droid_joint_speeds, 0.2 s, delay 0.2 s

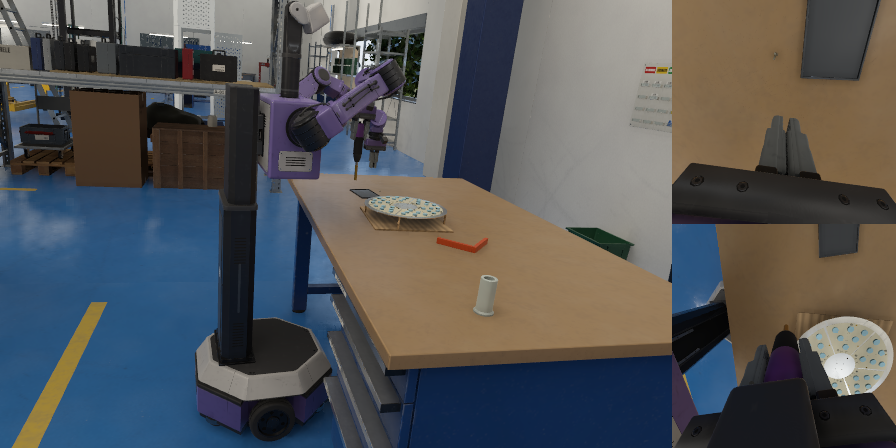R joints 127 0 81 89 -22 -94 15, 356 132 282, -4 9 -100, 99 12 -3, 35. L joints 132 39 10 77 -22 -69 104, 557 453 111, 0 2 -100, -100 9 0, 6. Torso joints 686. Base. Camera -311 -1701 523, 30 91 -29, 95 -29 8

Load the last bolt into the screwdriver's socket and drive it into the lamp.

[0.00, 0.01, 0.00, 0.00, 0.00, 0.00, 0.00, 1.00, -0.22, 0.08, 0.30, -0.20, -0.14, -0.14, -1.11, 0.91, 0.000, 0.000, 0.000, 0.00]
